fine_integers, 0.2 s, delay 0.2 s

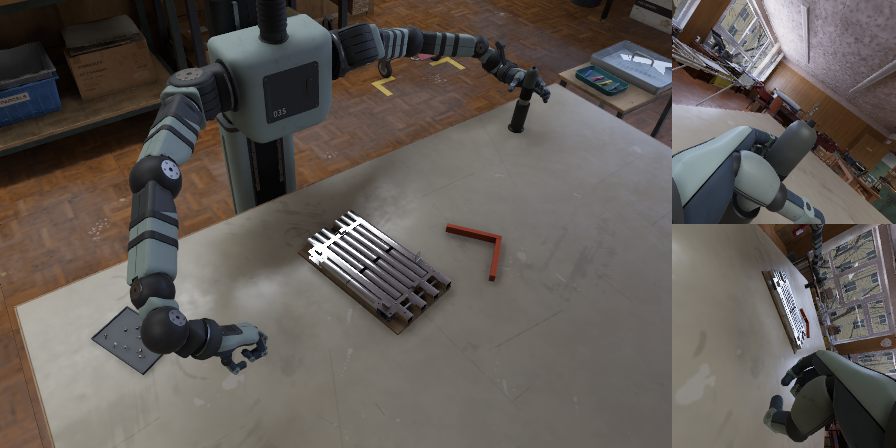R 613 -363 88, 32 12 -94, -18 98 6, 8, tips 14 25 91, 15 54 92, 6 36 63, -9 34 55. L 291 666 143, 71 -70 1, -70 -71 0, 81, tips 12 11 103, 18 -88 105, 3 -89 105, -10 -90 102. Base. Camera 1101 -505 939, -59 38 -71, 54 84 1
61274,-36331,8822,-2381,27980,1327,758,1424,2491,9058,1464,5404,9188,555,3614,6255,-865,3360,5522,29062,66630,14339,17547,-7205,17719,8060,1246,1085,10307,1772,-8774,10470,330,-8949,10520,-1041,-9021,10211,0,0,0

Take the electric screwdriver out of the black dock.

61281,-36306,8823,-2376,27978,1349,780,1416,2433,9057,1469,5350,9182,554,3622,6230,-865,3360,5532,30364,65518,14525,17545,-7200,17714,8060,1248,1106,10339,1783,-8967,10462,309,-8922,10481,-1014,-8955,10174,2,7,2
